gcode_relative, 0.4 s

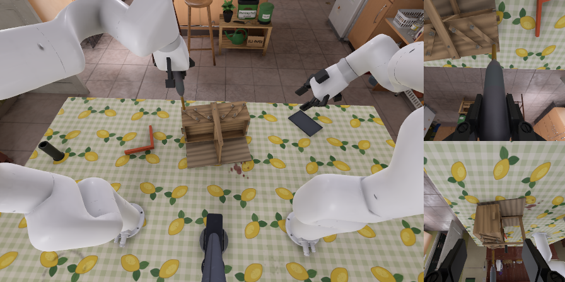R 480 -326 254, 0 57 -82, -100 -1 0, 75. L 484 148 359, 34 0 -94, -3 100 -1, 32. Camera -89 3 796, 55 2 -83, 4 -100 0

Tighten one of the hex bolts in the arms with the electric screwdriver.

T2 G91 G1 X0.1 Y-0.3 Z-5.9 A0.0 B0.0 C0.0 S1.1
